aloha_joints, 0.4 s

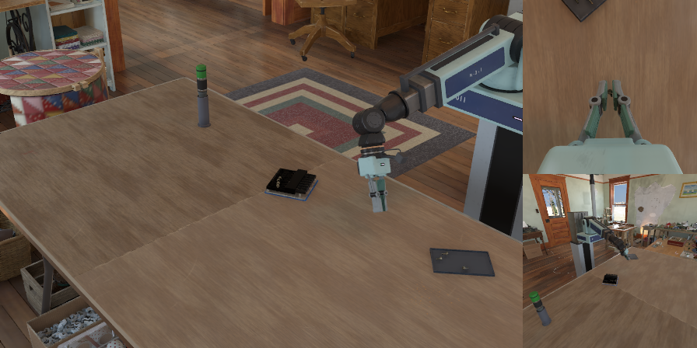R joints 12 74 27 27 34 -68 63, 591 9 82, 24 47 -85, 96 0 28, 8. Torso joints 685. Base. Camera 1782 924 1040, -56 -66 -50, -76 65 -1
[0.202, 1.294, 0.027, 0.027, 0.588, -1.192, 1.105, 0.09, 0.685, 0.000, 0.000, 0.000]

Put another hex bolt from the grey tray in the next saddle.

[0.486, 1.238, 0.039, 0.039, 0.876, -1.245, 1.031, 0.08, 0.685, 0.000, 0.000, 0.000]
